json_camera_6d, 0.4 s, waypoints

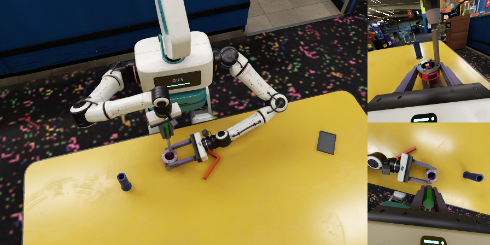R -69 48 1349, 5 54 84, -93 34 -17, 28. L -64 160 1471, -94 33 11, -23 -81 54, 72. Base. Camera 1379, -5 -54 -84
{"right": {"position": [-0.069, 0.048, 1.349], "rotation": [0.374, 0.769, -0.519, -0.926, 0.339, -0.166], "gripper": 0.028}, "left": {"position": [-0.064, 0.160, 1.471], "rotation": [-0.266, -0.482, -0.834, -0.226, -0.810, 0.541], "gripper": 0.072}, "base": [0.000, 0.000, 0.000]}

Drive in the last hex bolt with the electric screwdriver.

{"right": {"position": [-0.068, 0.052, 1.353], "rotation": [0.374, 0.766, -0.523, -0.926, 0.339, -0.165], "gripper": 0.018}, "left": {"position": [-0.064, 0.160, 1.471], "rotation": [-0.267, -0.485, -0.833, -0.226, -0.809, 0.543], "gripper": 0.066}, "base": [0.000, 0.000, 0.000]}
